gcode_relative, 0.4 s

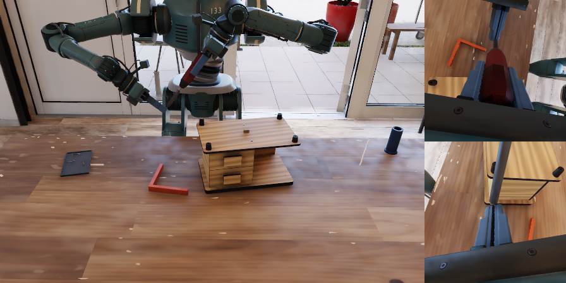R 395 -111 231, 0 76 -65, 91 26 31, 2. L 388 0 367, 0 -58 -82, -100 0 0, 31. Base. Camera 1442 70 753, -85 -1 -53, -2 100 0

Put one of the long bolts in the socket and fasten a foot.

T1 G91 G1 X0.7 Y0.8 Z-0.1 A-0.2 B3.8 C-2.8 S0.1
T2 G91 G1 X0.0 Y0.0 Z0.0 A0.0 B0.0 C0.0 S0.0
